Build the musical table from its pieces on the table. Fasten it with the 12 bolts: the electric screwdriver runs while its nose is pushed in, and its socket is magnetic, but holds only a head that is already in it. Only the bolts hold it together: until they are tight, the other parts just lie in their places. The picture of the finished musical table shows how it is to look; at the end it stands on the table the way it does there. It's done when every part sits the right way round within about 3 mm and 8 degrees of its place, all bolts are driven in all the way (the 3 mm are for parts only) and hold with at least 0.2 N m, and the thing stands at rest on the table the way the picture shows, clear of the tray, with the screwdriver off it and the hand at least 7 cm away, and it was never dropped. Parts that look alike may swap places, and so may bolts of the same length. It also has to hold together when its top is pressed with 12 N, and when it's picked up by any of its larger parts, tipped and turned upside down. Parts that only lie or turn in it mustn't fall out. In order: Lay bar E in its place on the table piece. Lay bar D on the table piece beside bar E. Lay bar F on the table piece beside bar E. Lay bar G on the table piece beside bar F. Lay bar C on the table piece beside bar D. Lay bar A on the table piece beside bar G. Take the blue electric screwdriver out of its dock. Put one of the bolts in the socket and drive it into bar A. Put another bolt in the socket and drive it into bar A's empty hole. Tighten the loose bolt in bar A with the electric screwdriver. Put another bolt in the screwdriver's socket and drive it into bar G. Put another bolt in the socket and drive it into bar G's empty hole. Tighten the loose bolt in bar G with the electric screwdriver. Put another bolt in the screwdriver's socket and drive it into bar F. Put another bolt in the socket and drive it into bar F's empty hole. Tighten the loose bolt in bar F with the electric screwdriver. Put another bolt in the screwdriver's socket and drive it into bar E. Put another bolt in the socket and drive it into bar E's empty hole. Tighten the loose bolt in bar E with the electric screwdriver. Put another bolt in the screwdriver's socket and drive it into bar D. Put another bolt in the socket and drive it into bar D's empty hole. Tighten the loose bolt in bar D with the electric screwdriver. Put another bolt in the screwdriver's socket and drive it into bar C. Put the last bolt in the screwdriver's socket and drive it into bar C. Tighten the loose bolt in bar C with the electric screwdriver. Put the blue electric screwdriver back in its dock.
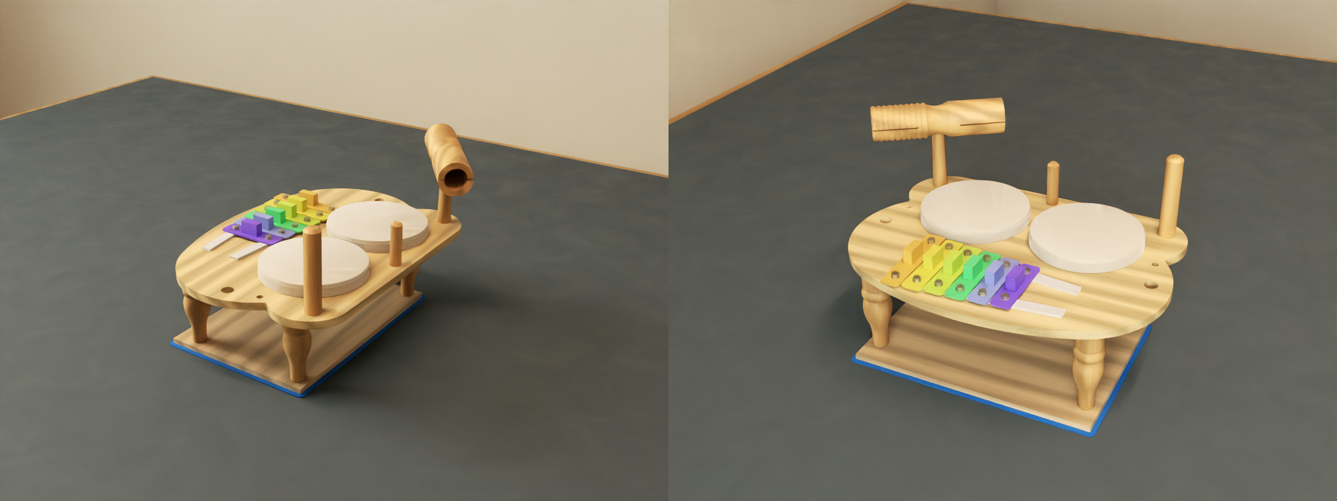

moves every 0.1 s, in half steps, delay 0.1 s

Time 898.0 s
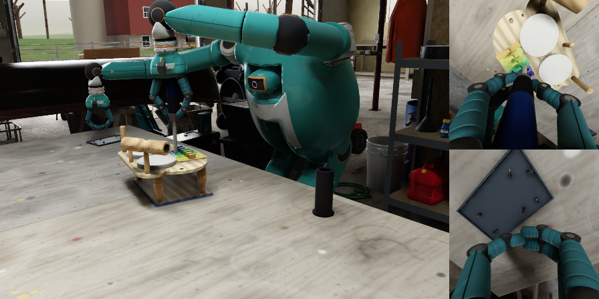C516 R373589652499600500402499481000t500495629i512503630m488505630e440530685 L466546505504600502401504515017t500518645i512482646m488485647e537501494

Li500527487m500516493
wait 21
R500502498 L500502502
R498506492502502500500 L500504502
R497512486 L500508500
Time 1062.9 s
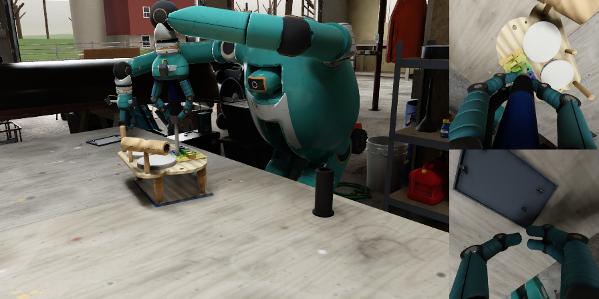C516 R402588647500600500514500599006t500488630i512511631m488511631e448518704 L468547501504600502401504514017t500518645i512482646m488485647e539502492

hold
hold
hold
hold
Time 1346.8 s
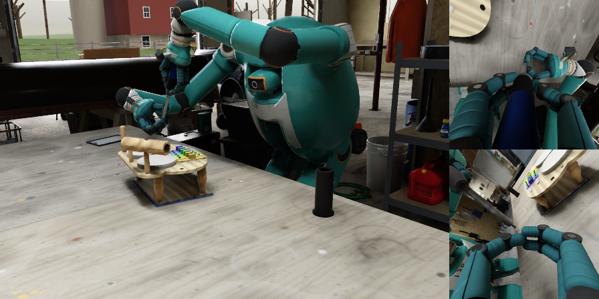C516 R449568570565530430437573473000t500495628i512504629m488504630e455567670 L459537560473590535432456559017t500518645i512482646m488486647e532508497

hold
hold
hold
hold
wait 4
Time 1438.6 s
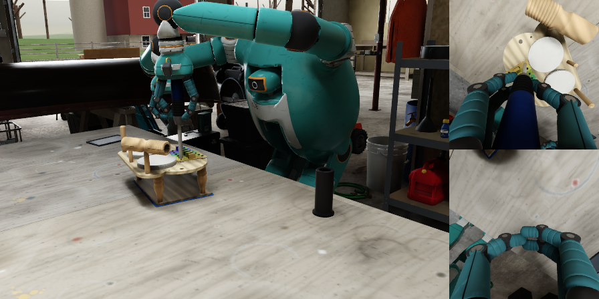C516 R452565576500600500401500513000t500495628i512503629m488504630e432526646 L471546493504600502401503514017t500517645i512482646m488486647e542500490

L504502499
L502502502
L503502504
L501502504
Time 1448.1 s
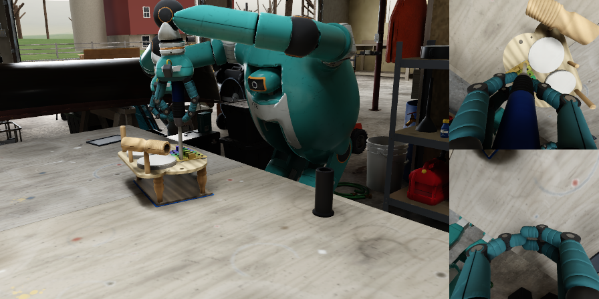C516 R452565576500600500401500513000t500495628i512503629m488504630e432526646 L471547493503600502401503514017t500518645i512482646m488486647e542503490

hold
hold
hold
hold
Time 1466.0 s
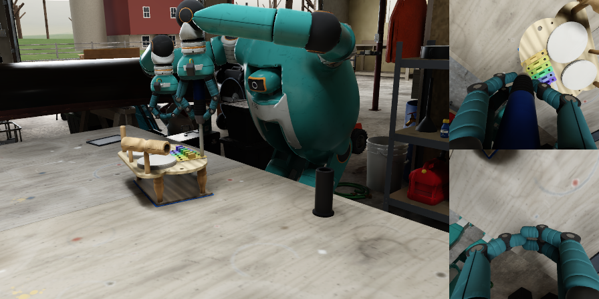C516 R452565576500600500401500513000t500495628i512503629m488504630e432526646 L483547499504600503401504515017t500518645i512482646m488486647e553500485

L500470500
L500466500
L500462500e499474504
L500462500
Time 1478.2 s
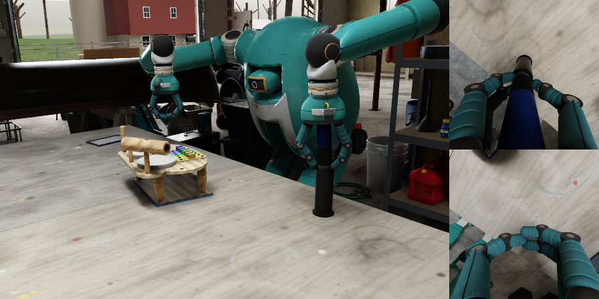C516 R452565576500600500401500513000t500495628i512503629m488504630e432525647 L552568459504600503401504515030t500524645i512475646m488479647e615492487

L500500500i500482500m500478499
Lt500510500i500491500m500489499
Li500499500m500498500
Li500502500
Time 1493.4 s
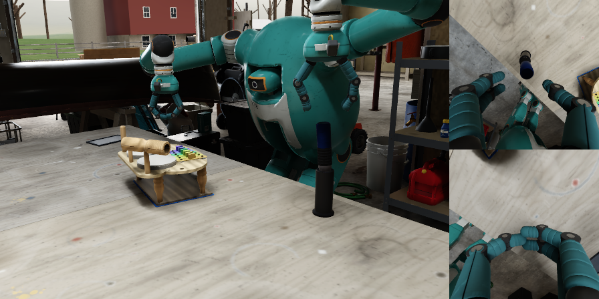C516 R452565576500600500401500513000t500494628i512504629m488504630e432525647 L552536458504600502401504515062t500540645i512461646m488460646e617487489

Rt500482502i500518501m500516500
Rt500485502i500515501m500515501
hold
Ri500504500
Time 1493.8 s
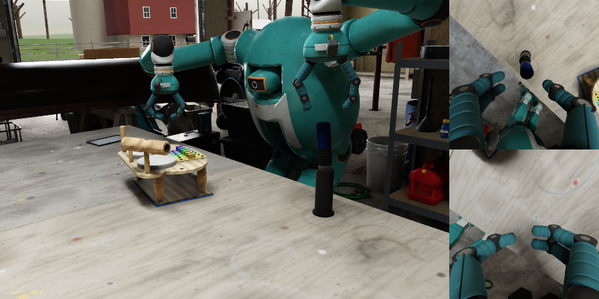C516 R452565576500600500401500513028t500476631i512522631m488521631e432525647 L552536458504600502401504515062t500540645i512461646m488460646e617487489

Rt500499499
Rm500501500
hold
hold
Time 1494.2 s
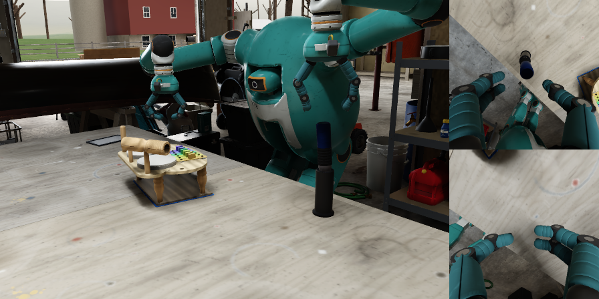C516 R452565576500600500401500513030t500476630i512523631m488523631e432525647 L552536458504600502401504515062t500540645i512461646m488460646e617487489

hold
hold
hold
hold
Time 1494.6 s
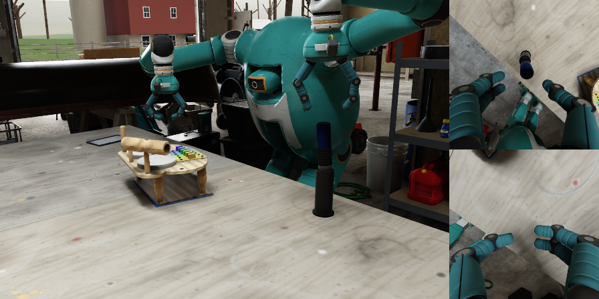C516 R452565576500600500401500513030t500476630i512523631m488523631e432525647 L552536458504600502401504515062t500540645i512461646m488460646e617487489

done
